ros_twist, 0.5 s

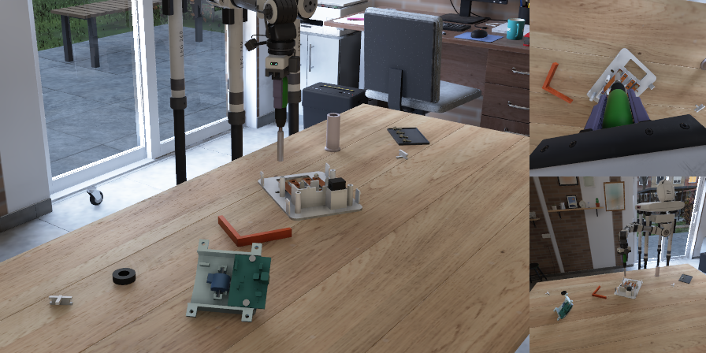R 569 -519 242, 1 0 -100, -35 94 -1, 35. Base. Camera 1671 -1985 779, -57 73 -37, 79 62 0

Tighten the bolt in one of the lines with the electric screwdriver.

twist: {linear: {x: -0.021, y: 0.001, z: -0.061}, angular: {x: 0.00, y: 0.00, z: 0.00}}
gripper: {position: 0.025}
cmd_vel: {linear: {x: 0.000, y: 0.000}, angular: {z: 0.000}}
